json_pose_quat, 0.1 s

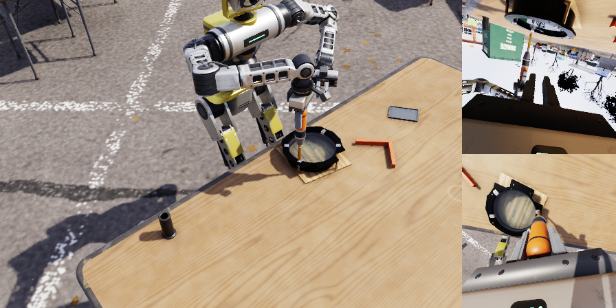R 468 -114 242, 0 0 -100, 43 -91 0, 36. L 339 123 163, 64 -76 -10, 76 65 -1, 15. Base. Camera 1278 -940 1188, -61 40 -68, 61 79 -8
{"right": {"position": [0.468, -0.114, 0.242], "rotation": [0.002, 0.976, 0.218, 0.001], "gripper": 0.036}, "left": {"position": [0.339, 0.123, 0.163], "rotation": [0.608, 0.307, 0.674, -0.286], "gripper": 0.015}, "base": [0.000, 0.000, 0.000]}

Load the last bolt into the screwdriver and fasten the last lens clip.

{"right": {"position": [0.467, -0.114, 0.240], "gripper": 0.026}, "left": {"position": [0.338, 0.123, 0.163], "rotation": [0.608, 0.307, 0.673, -0.287]}}
